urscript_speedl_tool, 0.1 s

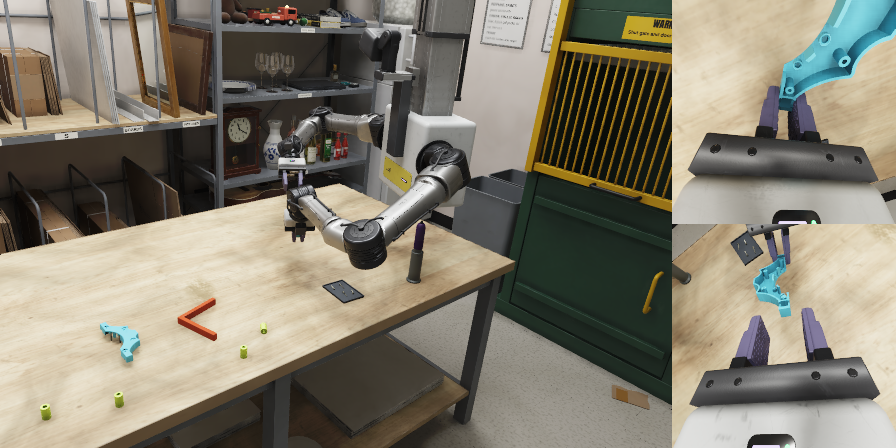R -108 615 1769, 13 55 -82, -99 0 -16, 40. L -74 720 1579, -6 91 42, 98 -1 17, 15. Base. Camera 834, 3 39 92, 100 -7 0

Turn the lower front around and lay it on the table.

speedl(in_tool([0.011, -0.001, 0.045, 0.00, 0.00, 0.00]), a=5) # right
rq_move(146) # right
speedl(in_tool([0.000, 0.000, 0.000, 0.00, 0.00, 0.00]), a=5) # left
rq_move(254) # left
set_base([0.000, 0.000, 0.00])
